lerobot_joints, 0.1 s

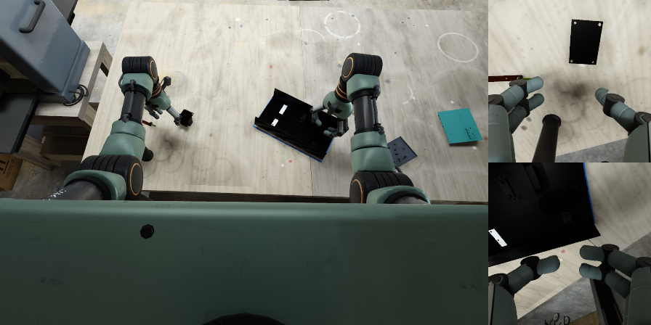R joints 22 6 74 13 -107 135, 496 -251 141, -17 12 -98, -70 -71 4, 21, tips 0 -19 130, 12 19 131, -12 18 131. L joints 27 5 61 5 -88 62, 558 282 99, 0 -1 -100, -43 -90 1, 63, tips 0 41 145, 12 -40 146, -12 -40 146. Torso joints 855. Base. Camera 106 6 830, 36 0 -93, 1 -100 0
{"right_j1.pos": 22.5, "right_j2.pos": 5.9, "right_j3.pos": 74.2, "right_j4.pos": 12.7, "right_j5.pos": -107.0, "right_j6.pos": 134.7, "right_grip.pos": 16, "right_thumb_x.pos": 0.0, "right_thumb_y.pos": -19.4, "right_thumb_z.pos": 129.8, "right_index_x.pos": 11.5, "right_index_y.pos": 18.9, "right_index_z.pos": 131.1, "right_middle_x.pos": -11.5, "right_middle_y.pos": 17.9, "right_middle_z.pos": 130.8, "left_j1.pos": 27.4, "left_j2.pos": 4.9, "left_j3.pos": 60.5, "left_j4.pos": 4.5, "left_j5.pos": -87.8, "left_j6.pos": 62.3, "left_grip.pos": 50, "left_thumb_x.pos": 0.0, "left_thumb_y.pos": 40.6, "left_thumb_z.pos": 145.1, "left_index_x.pos": 11.5, "left_index_y.pos": -39.5, "left_index_z.pos": 146.3, "left_middle_x.pos": -11.5, "left_middle_y.pos": -39.9, "left_middle_z.pos": 146.3, "t1.pos": 855.0, "forward.pos": 0.0, "left.pos": 0.0, "turn_left.pos": 0.0}

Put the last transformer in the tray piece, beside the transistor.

{"right_j1.pos": 23.2, "right_j2.pos": 6.3, "right_j3.pos": 72.7, "right_j4.pos": 13.2, "right_j5.pos": -106.4, "right_j6.pos": 134.4, "right_grip.pos": 16, "right_thumb_x.pos": 0.0, "right_thumb_y.pos": -19.2, "right_thumb_z.pos": 129.9, "right_index_x.pos": 11.5, "right_index_y.pos": 19.3, "right_index_z.pos": 131.1, "right_middle_x.pos": -11.5, "right_middle_y.pos": 17.7, "right_middle_z.pos": 130.2, "left_j1.pos": 28.2, "left_j2.pos": 4.5, "left_j3.pos": 59.2, "left_j4.pos": 3.9, "left_j5.pos": -87.4, "left_j6.pos": 62.4, "left_grip.pos": 50, "left_thumb_x.pos": 0.0, "left_thumb_y.pos": 40.4, "left_thumb_z.pos": 145.1, "left_index_x.pos": 11.5, "left_index_y.pos": -39.3, "left_index_z.pos": 146.3, "left_middle_x.pos": -11.5, "left_middle_y.pos": -39.5, "left_middle_z.pos": 146.3, "t1.pos": 855.0, "forward.pos": 20.0, "left.pos": -23.1, "turn_left.pos": -0.1}
